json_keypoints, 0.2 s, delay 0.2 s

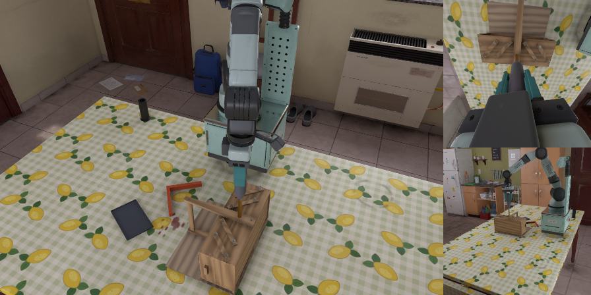R 402 141 1089, 0 0 -100, -96 -26 0, 32. Camera 1009 379 1735, -69 -33 -64, -42 91 -2
{"arm": {"points": [402.0, 140.9, 1209.4, 426.9, 148.2, 1089.4, 376.9, 134.5, 1089.3]}}

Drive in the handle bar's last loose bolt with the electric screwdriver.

{"arm": {"points": [401.5, 145.1, 1223.6, 419.3, 150.5, 1103.5, 382.7, 140.4, 1103.6]}}
